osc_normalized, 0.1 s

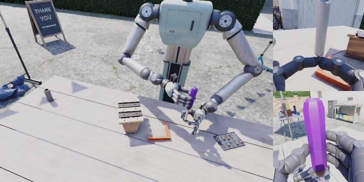R 528 137 277, 49 87 -2, 87 -49 1, 21, tips 0 -21 145, 23 18 146, 0 18 146, -23 18 146. L 533 141 123, 78 -63 2, -63 -78 0, 0, tips 0 9 129, 23 -77 145, 0 -8 131, -23 -78 145. Base. Camera 1213 66 807, -75 -24 -61, -33 94 3

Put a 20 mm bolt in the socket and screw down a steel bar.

[0.000, 0.000, 0.000, 0.000, 0.000, 0.000, 0.90, 0.000, 0.000, 0.000, 0.000, 0.000, 0.000, 0.000, 0.000, 0.000, 0.000, 0.000, 0.000, 0.000, 0.000, 0.000, 0.000, 0.000, 0.000, 0.97, 0.000, 0.000, 0.000, 0.000, 0.000, 0.000, 0.000, -0.007, 0.001, 0.000, 0.000, 0.000, 0.000, 0.000, 0.000]
